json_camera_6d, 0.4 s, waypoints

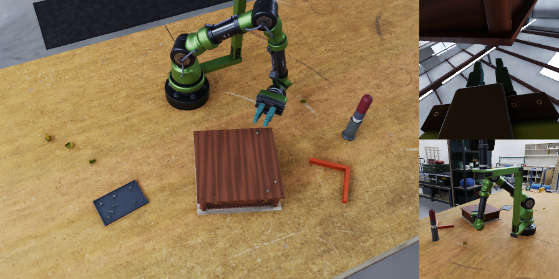R 167 -64 1227, -43 65 -63, 90 34 -27, 24. Camera 1097, 1 -58 -81
{"arm": {"position": [0.167, -0.064, 1.227], "rotation": [-0.042, 0.686, 0.727, 0.903, 0.337, -0.266], "gripper": 0.024}}

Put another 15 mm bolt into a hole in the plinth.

{"arm": {"position": [0.165, -0.065, 1.225], "rotation": [-0.036, 0.679, 0.733, 0.895, 0.348, -0.279], "gripper": 0.028}}
